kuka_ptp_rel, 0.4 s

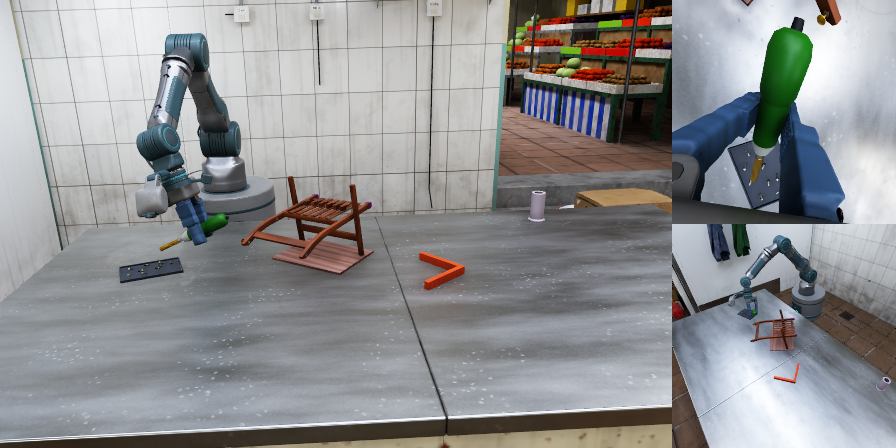R joints 4 38 88 25 50 82, 672 36 86, 13 31 -94, 98 -21 7, 25. Torso joints 55. Base. Camera 1924 324 534, -95 3 -32, 5 100 -3

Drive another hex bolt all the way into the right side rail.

PTP_REL {A1 1.41, A2 2.19, A3 0.02, A4 1.69, A5 -1.58, A6 -0.17}
GRIP(0.0)
